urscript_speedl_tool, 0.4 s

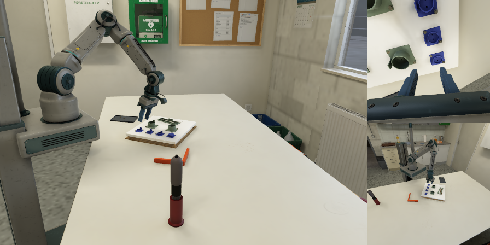R -200 473 1351, -30 95 9, -49 -8 -87, 44. Base. Camera 569, 1 34 94, 100 -2 0

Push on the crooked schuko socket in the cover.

speedl(in_tool([0.195, 0.017, -0.063, 0.09, 0.57, -0.25]), a=5)
rq_move(153)
set_base([0.000, 0.000, 0.000])
